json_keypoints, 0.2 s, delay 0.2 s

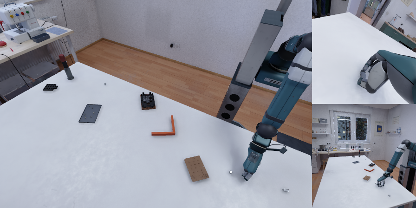R 72 -605 3, 19 -6 -98, -27 -96 0, 1, tips 17 34 106, 19 57 108, 7 44 68. Base. Camera -160 -1093 780, -34 62 -71, 86 50 2
{"arm": {"points": [49.4, -598.0, 120.8, 75.0, -594.7, 3.2, 69.4, -614.6, 3.2], "thumb": [17.3, 34.3, 105.8], "index": [18.5, 56.6, 107.6], "middle": [6.7, 43.6, 68.5]}, "base": [0.0, 0.0, 0.000]}

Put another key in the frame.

{"arm": {"points": [82.3, -592.3, 142.8, 106.5, -586.9, 25.0, 102.3, -606.5, 24.9], "thumb": [17.2, 35.4, 104.9], "index": [18.5, 53.5, 106.6], "middle": [6.7, 43.5, 68.3]}, "base": [0.3, 0.0, 0.000]}
